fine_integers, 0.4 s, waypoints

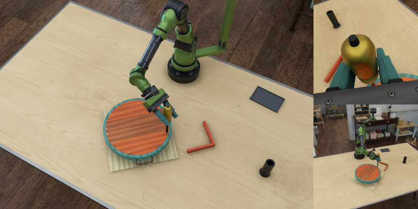R 393 -199 218, 75 43 -50, 50 -87 0, 40. Camera 1132 -463 1468, -54 15 -83, 28 96 -1
39306,-19892,21769,-24308,-6551,-14060,3966

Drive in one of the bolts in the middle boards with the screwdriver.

39326,-19902,20755,-24316,-6553,-14051,0
